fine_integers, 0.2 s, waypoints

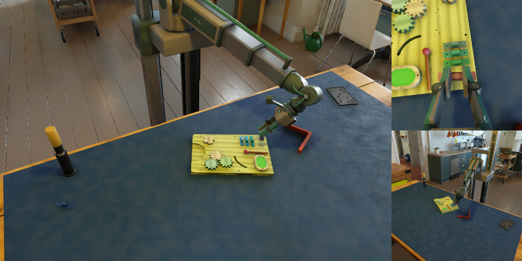R 666 78 82, -33 -51 -80, -84 54 0, 17. Base. Camera 1321 -543 872, -66 32 -67, 44 90 0
66565,7843,8188,12220,-22265,4096,1708,0,0,0

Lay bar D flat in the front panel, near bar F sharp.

66696,8784,6788,13170,-21905,4346,1352,-1,20,0
